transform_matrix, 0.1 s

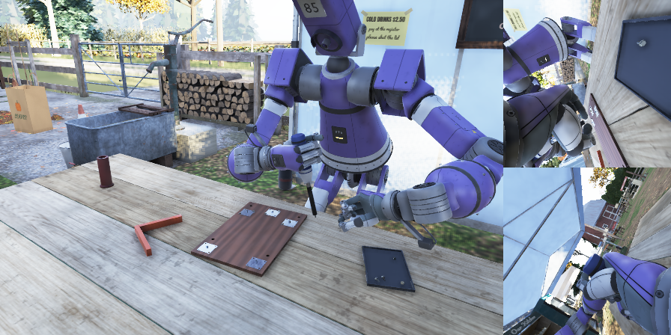R 435 118 266, -64 72 28, 76 65 7, 0, tips 35 64 103, 20 38 68, 5 37 67, -9 34 62. L 471 176 81, 39 -78 -49, 91 40 9, 3, tips 18 -33 106, 18 -61 108, 7 -42 73, -10 -40 66. Base. Camera 1186 430 498, -77 -54 -35, -58 82 0
right matrix: 0.132 0.759 -0.637 0.435 -0.253 0.647 0.719 0.118 0.958 0.067 0.278 0.266; gripper: 0.000; thumb: 0.035 0.064 0.103; index: 0.020 0.038 0.068; middle: 0.005 0.037 0.067; ring: -0.009 0.034 0.062
left matrix: -0.129 0.912 0.390 0.471 0.478 0.402 -0.781 0.176 -0.869 0.086 -0.488 0.081; gripper: 0.003; thumb: 0.018 -0.033 0.106; index: 0.018 -0.061 0.108; middle: 0.007 -0.042 0.073; ring: -0.010 -0.040 0.066
base: 0.000 0.000 0.000

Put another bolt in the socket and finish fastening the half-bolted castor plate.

right matrix: 0.065 0.700 -0.711 0.396 -0.119 0.713 0.691 0.102 0.991 0.039 0.130 0.244; thumb: 0.035 0.066 0.102; index: 0.021 0.045 0.058; middle: 0.005 0.044 0.058; ring: -0.010 0.044 0.054
left matrix: -0.248 0.858 0.450 0.465 0.538 0.509 -0.672 0.187 -0.806 0.075 -0.588 0.081; gripper: 0.005; thumb: 0.018 -0.033 0.107; middle: 0.007 -0.043 0.074
